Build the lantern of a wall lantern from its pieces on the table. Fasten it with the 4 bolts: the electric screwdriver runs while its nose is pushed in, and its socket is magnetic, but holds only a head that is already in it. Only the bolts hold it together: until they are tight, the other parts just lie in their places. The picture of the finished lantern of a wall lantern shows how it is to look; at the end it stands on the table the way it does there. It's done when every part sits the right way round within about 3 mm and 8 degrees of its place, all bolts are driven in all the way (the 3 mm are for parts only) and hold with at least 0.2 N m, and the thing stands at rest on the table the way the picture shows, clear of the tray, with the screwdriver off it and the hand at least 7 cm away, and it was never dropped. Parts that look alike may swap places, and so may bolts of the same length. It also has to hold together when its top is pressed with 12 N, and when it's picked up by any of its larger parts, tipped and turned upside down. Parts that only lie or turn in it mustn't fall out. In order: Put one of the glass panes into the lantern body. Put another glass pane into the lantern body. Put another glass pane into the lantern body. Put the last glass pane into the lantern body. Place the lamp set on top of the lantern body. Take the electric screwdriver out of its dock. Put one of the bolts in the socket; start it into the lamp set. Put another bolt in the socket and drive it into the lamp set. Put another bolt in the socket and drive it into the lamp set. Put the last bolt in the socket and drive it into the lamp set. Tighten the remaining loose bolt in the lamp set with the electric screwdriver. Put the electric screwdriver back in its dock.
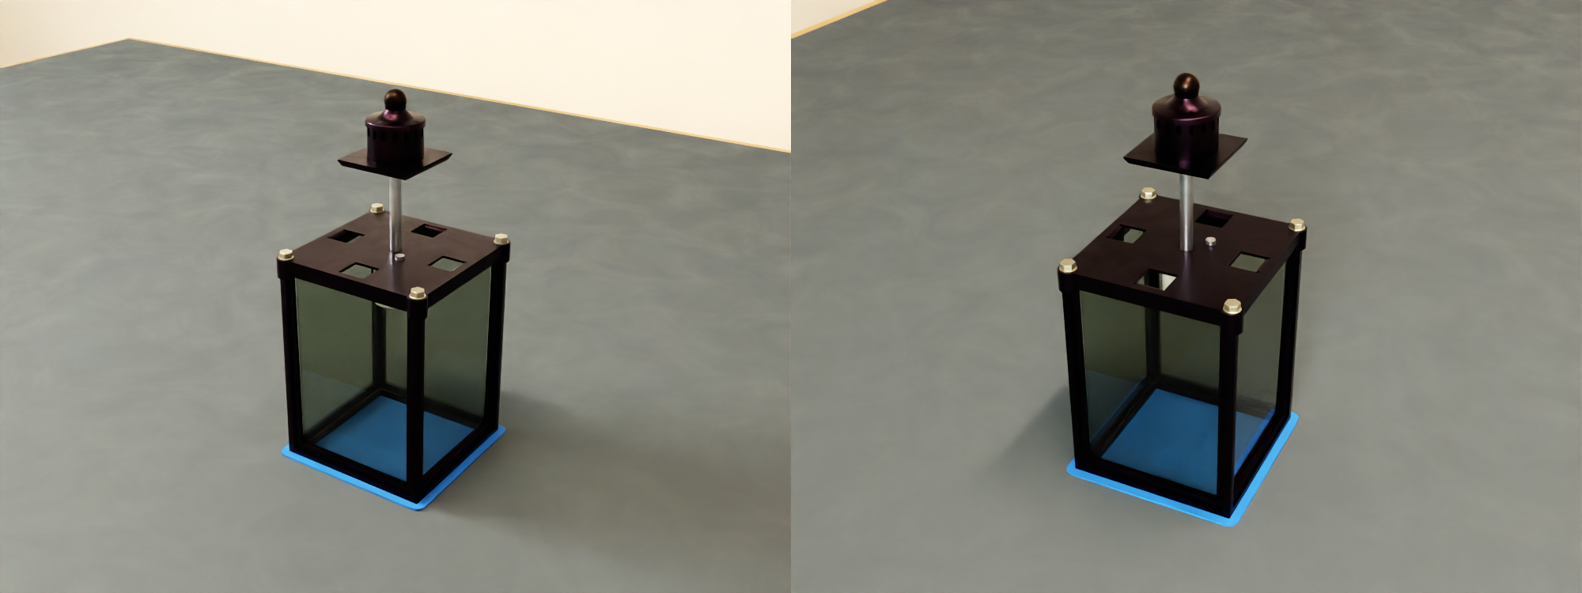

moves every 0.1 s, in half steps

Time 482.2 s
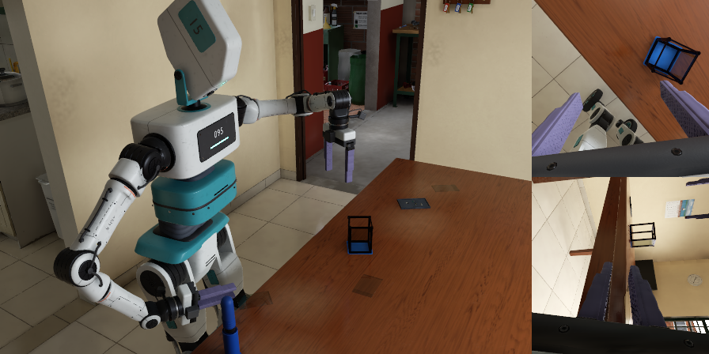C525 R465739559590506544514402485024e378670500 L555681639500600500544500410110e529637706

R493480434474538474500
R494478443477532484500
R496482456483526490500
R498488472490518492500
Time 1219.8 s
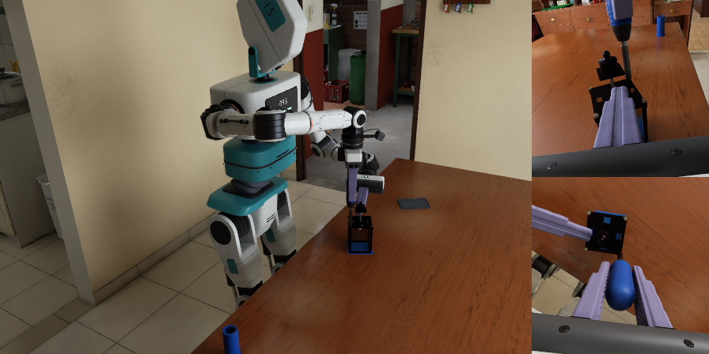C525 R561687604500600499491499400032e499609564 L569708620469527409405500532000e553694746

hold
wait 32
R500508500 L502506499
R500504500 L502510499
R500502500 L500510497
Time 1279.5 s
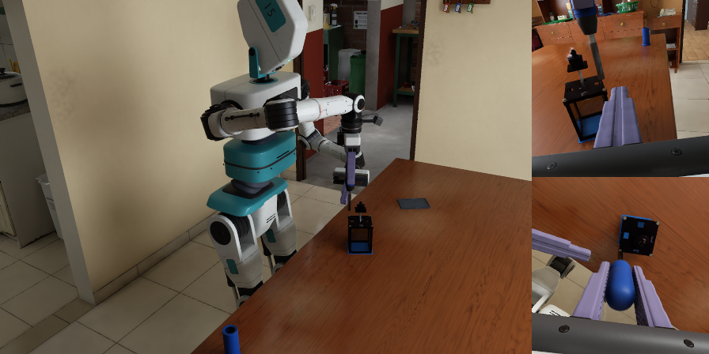C525 R563679621500600500491500400032e507604572 L559707639468520408406501533000e541691764

R485464479 L466488511515522480540
R467474457 L460488516519528475540
R452488438 L458490517522536468540
R443500425 L461492517521540464540
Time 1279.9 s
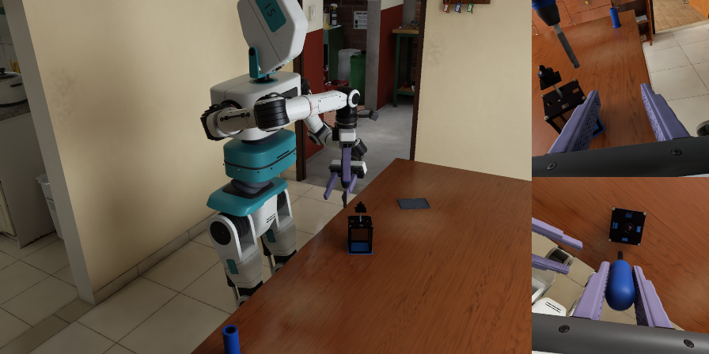C525 R556674613500600500491500400032e498602566 L551704642455540420416512553069e553686765

R438506419e417506451 L469494519519542460540
R438504419 L478496520517544459522
R440502417 L487498519515546458500
R442504416 L495502518511546460500
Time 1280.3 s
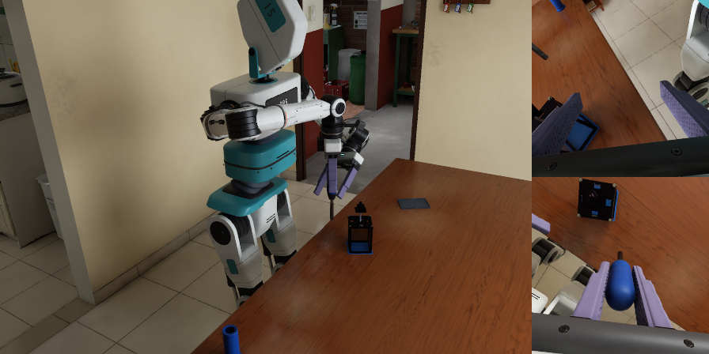C525 R543675595500600500491500400032e479604555 L546704646449565443445526579110e569682755

R442504416 L504506517509546460500
R443502415e413514483 L513508518509546460500
R442502416 L521510520507546461500
R442502416 L528510519507546461500
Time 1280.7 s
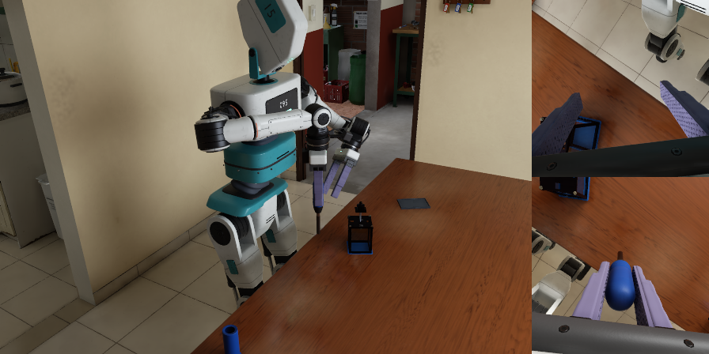C525 R530676576500600501491501400032e459609551 L548705650456583465485532594110e579678743

R440504417 L536510516507548461500
R440504417 L543512516505548462500
R440504417e427518507 L550514516506548464500
R441504415497500500500 L557514519506550464500e532452480
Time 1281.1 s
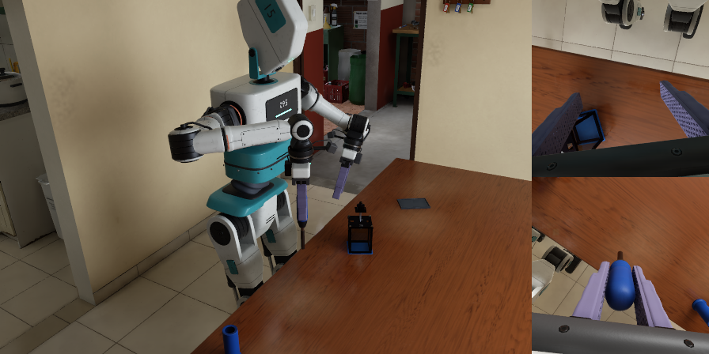C525 R517677558500600501491501400032e442614551 L558708654472595483529525593110e586673734

R441504415 L564510521508550465500e535444490
R438504419 L570508524509550467500e535440495
R438504419 L575504528510552469500
R440502420 L581498532511554470500
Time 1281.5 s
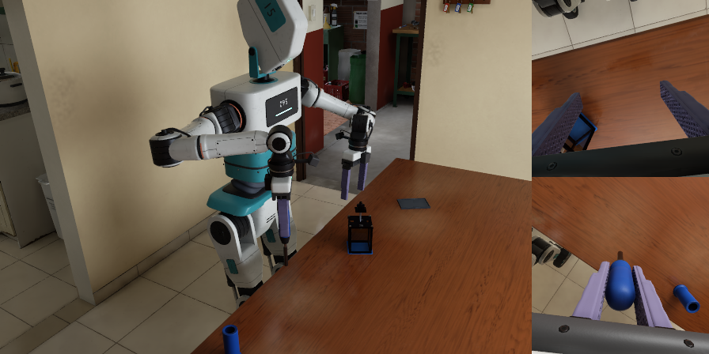C525 R504678539501600500491500400032e429618554 L573710659493600496567507574110e593660733

R438502421 L581492536513556476500
R437500420 L582486538512556479500
R438502419 L581476543511558485500
R437504417 L576468549511560492500e510450546
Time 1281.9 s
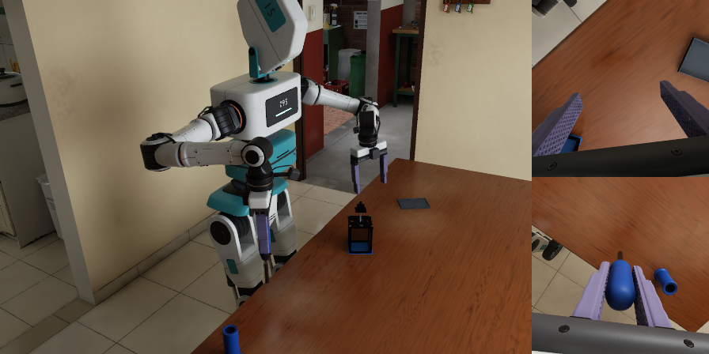C525 R490679521501600500491500400032e423621556 L591706668509599505592490539110e596652738

R437504420 L568456552509560499500
R438504421 L559446554507560503500
R442502421 L549440556503560508500
R447502420 L540438557501558512500
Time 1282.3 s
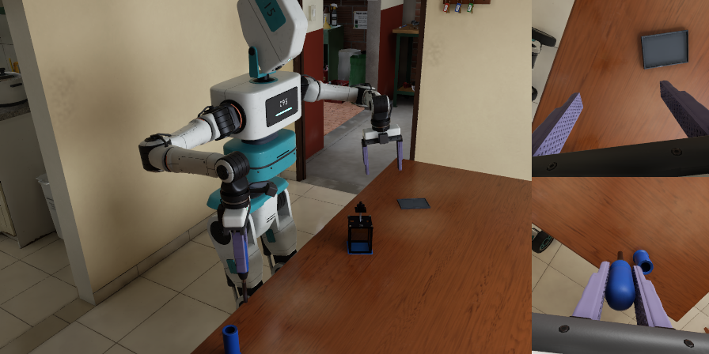C525 R476680503501600500491501400032e423622556 L605695680509599505599491493110e596642751

R455502429 L529442553499552513500
R464504442 L516448545498542511500
R479514463 L510460535499532508500
R493522483 L507472524500524507500
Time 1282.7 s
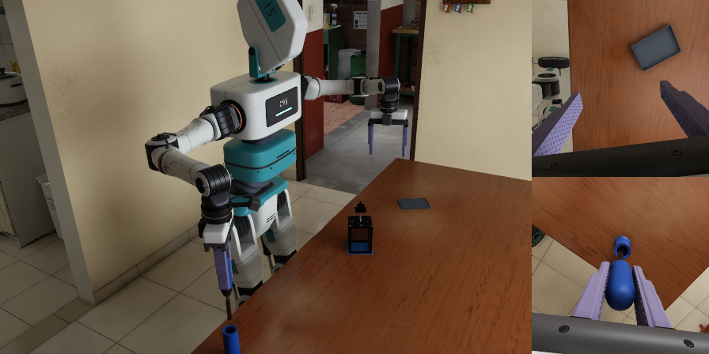C525 R468682491501600500491500400032e427621555 L609684690502600501592499461110e593635761

R501516494 L504486512501512504500
R502504499
L501500502500500500500
hold
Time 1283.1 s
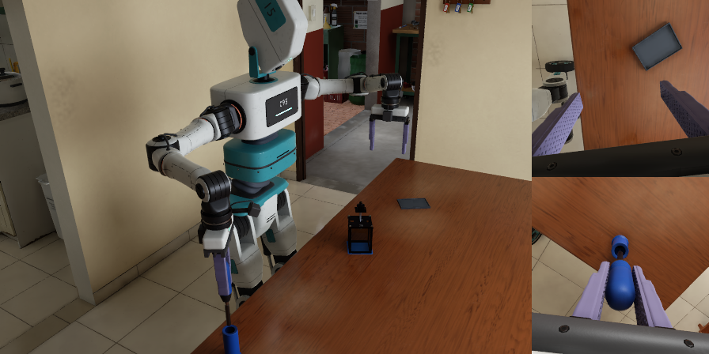C525 R468685490501600499491499400032e427621554 L610682691500600501590501456110e593635762

hold
hold
hold
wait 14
R500506500
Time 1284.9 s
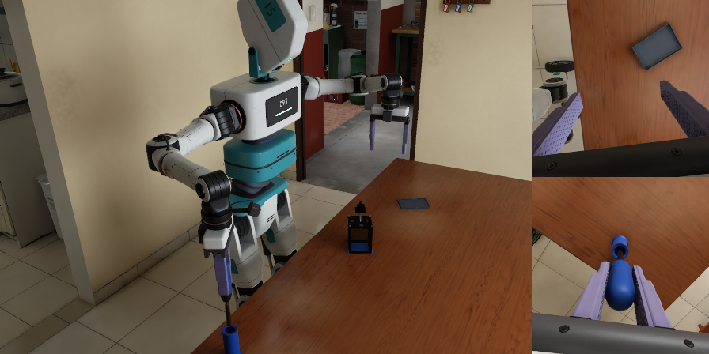C525 R468685490501600499491499400032e427621554 L610682691500600501590501456110e593635762

R503518500
R503530500502500499500
R501534502
R498542501
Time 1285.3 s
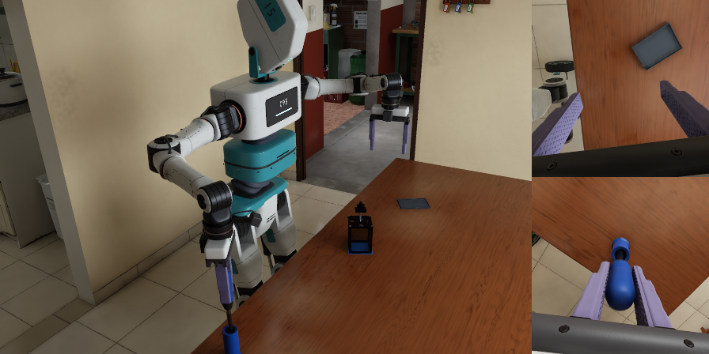C525 R468692490501600500491500400032e428622554 L610682691500600501590501456110e593635762

R498552501
R500552500
R501546502
R501534502
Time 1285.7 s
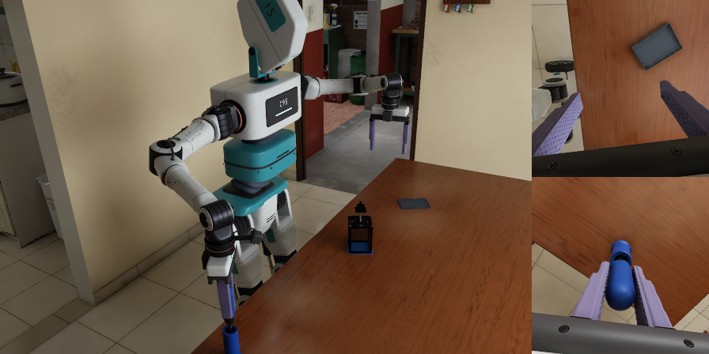C525 R468703490501600500491500400032e428624554 L610682691500600501590501456110e593635762

R500522500
R500516500
R500512500
R497512500
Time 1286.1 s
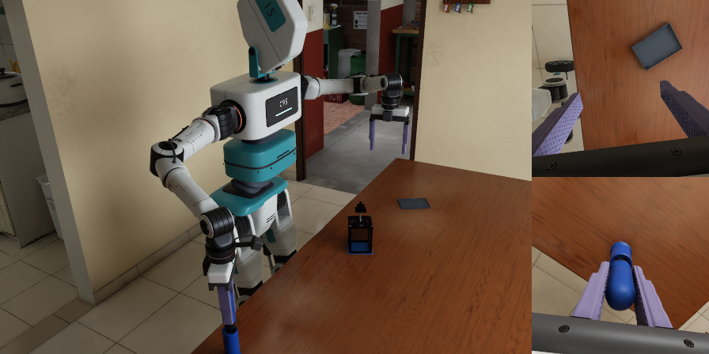C525 R468707490502600500491500400032e429625554 L610682691500600501590501456110e593635762

R497512500
R500512500
R503512500e504496499
R500510500
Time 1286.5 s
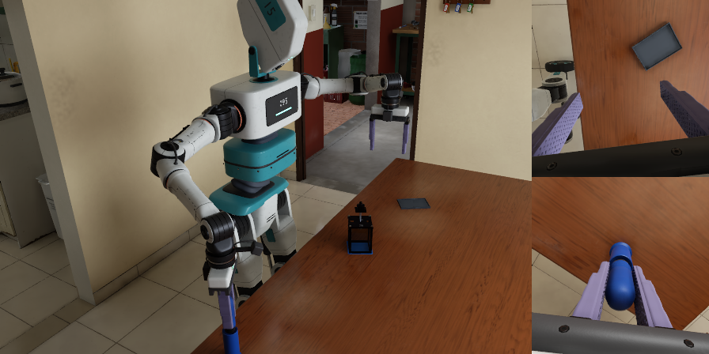C525 R468710490501600500491500400032e430625553 L610682691500600501590501456110e592634762

R500504500
hold
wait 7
R501502502500500500533
hold
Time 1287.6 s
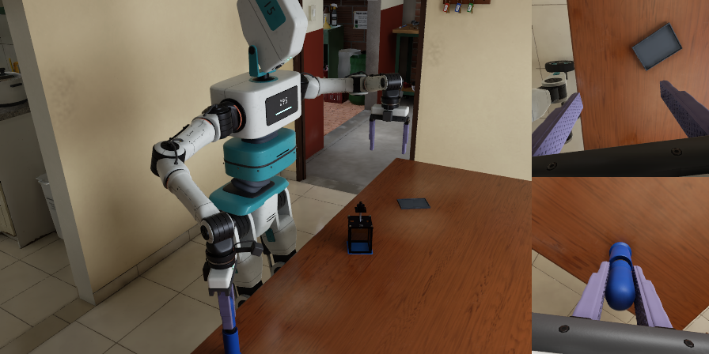C525 R468710490501600500491500400032e430625553 L610682691500600501590501456110e592634762

hold
hold
hold
hold
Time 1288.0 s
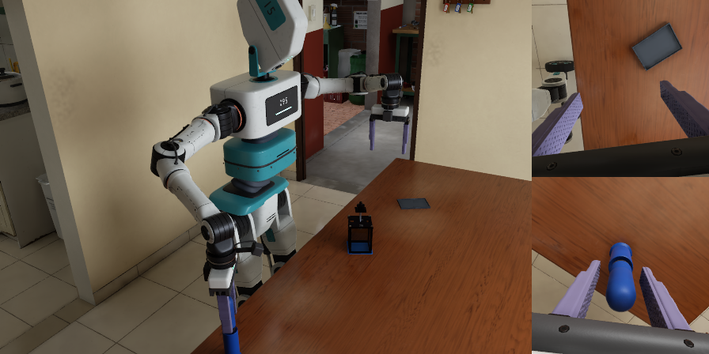C525 R468711490501600500491500400065e430625553 L610682691500600501590501456110e592634762

hold
hold
R499494498
R499484498
R499474498
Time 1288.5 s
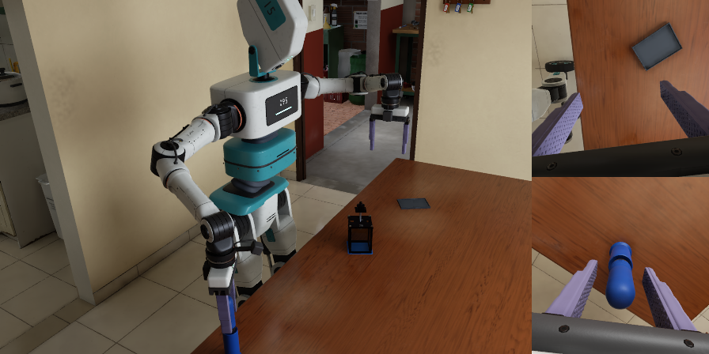C525 R468709490501600500491500400065e429625554 L610682691500600501590501456110e592634762

R502468499
R500462500
R500452500
R500444500
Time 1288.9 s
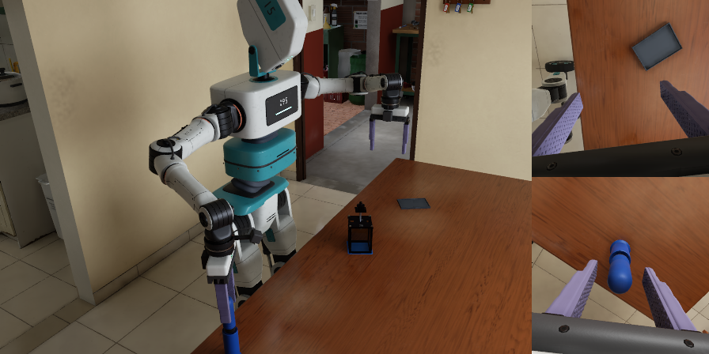C525 R468700490502600500491500400065e428624554 L610682691500600501590501456110e592634762

R500438500
R501436502
R501440502
R500450500
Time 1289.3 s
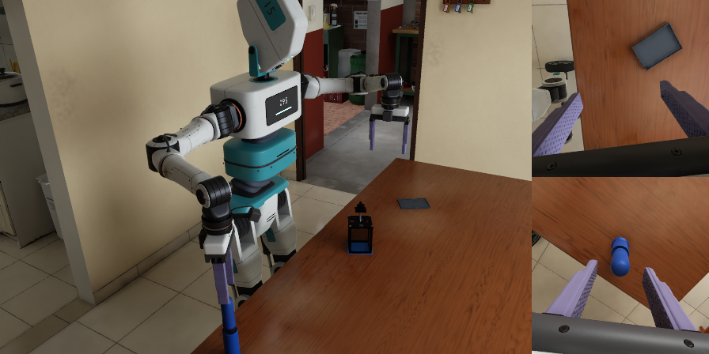C525 R468687490502600500491500400065e427622554 L610682691500600501590501456110e592634762

R500462500
R500474500
hold
hold
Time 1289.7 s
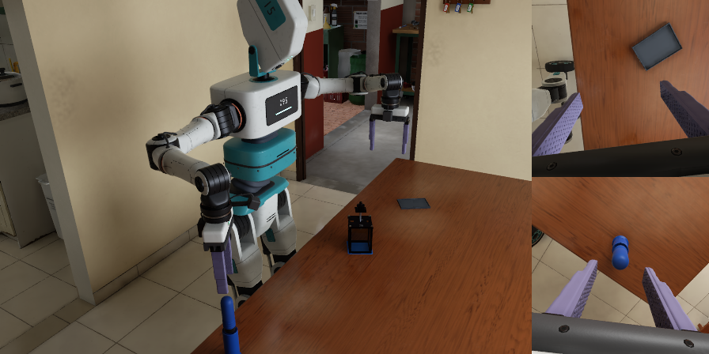C525 R468681490501600500491500400065e428620554 L610682691500600501590501456110e592634762

hold
hold
R500500500
hold
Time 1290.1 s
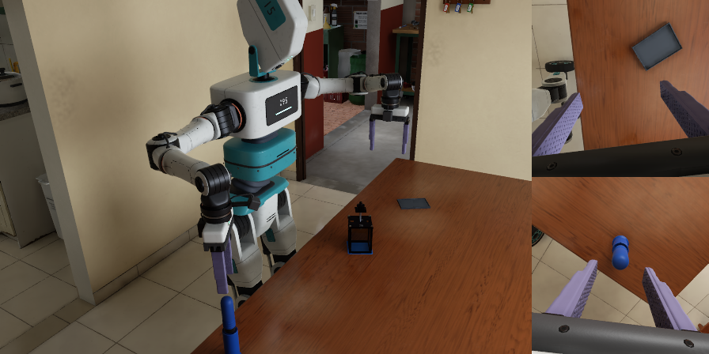C525 R468681490501600500491500400065e428620554 L610682691500600501590501456110e592634762

hold
hold
hold
hold
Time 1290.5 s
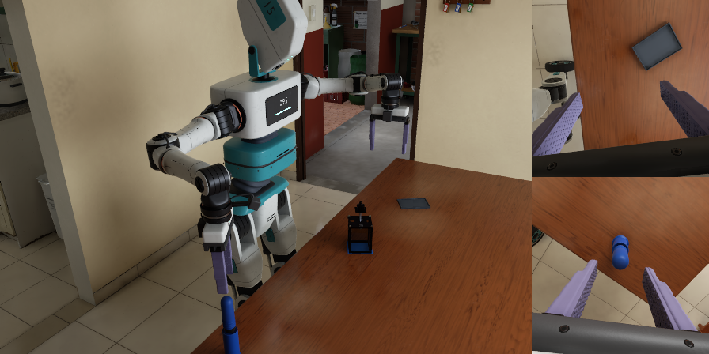C525 R468681490501600500491500400065e428620554 L610682691500600501590501456110e592634762

done
